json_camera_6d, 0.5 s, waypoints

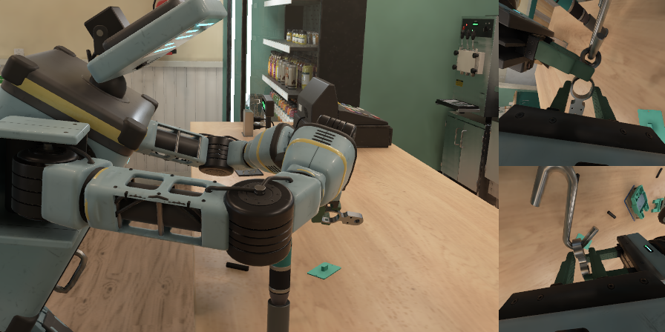R 139 93 1174, -7 70 71, -8 -72 69, 26. L 172 98 1194, 7 72 -69, -32 67 67, 40. Base. Camera 578, 2 -97 -26
{"right": {"position": [0.139, 0.093, 1.174], "rotation": [-0.995, 0.007, -0.103, -0.077, -0.716, 0.694], "gripper": 0.026}, "left": {"position": [0.172, 0.098, 1.194], "rotation": [-0.946, -0.176, -0.273, -0.318, 0.670, 0.671], "gripper": 0.040}, "base": [0.000, 0.000, 0.000]}

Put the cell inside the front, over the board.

{"right": {"position": [0.141, 0.061, 1.140], "rotation": [-0.995, 0.008, -0.104, -0.078, -0.716, 0.694], "gripper": 0.026}, "left": {"position": [0.171, 0.095, 1.201], "rotation": [-0.960, -0.141, -0.242, -0.273, 0.666, 0.695], "gripper": 0.030}, "base": [0.000, 0.000, 0.000]}
